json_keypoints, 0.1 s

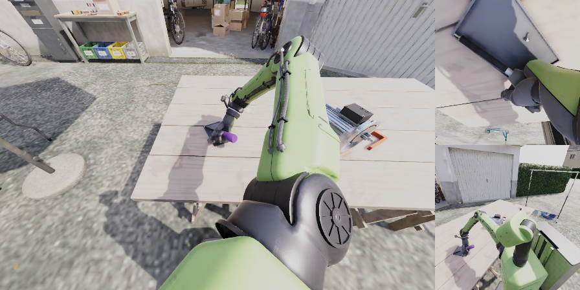R 418 -357 49, 16 98 -10, -24 -6 -97, 0, tips 24 60 119, 16 60 124, 6 38 71, -9 34 65. Base. Head -48 50. Camera 100 -57 523, 43 -48 -76, -74 -67 0
{"arm": {"points": [398.3, -474.9, 60.2, 420.0, -356.4, 58.3, 415.2, -357.6, 38.9], "thumb": [24.3, 60.4, 119.4], "index": [15.8, 59.9, 124.0], "middle": [6.1, 38.0, 71.0], "ring": [-9.4, 34.4, 64.5]}, "base": [0.0, 0.0, 0.000], "head": [-0.838, 0.871]}

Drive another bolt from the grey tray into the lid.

{"arm": {"points": [401.0, -474.7, 59.5, 423.1, -356.4, 55.4, 418.3, -357.9, 36.0], "thumb": [15.2, 83.0, 103.9], "index": [21.4, 32.6, 110.4], "middle": [6.3, 38.4, 67.7], "ring": [-9.4, 36.5, 59.7]}, "head": [-0.836, 0.872]}
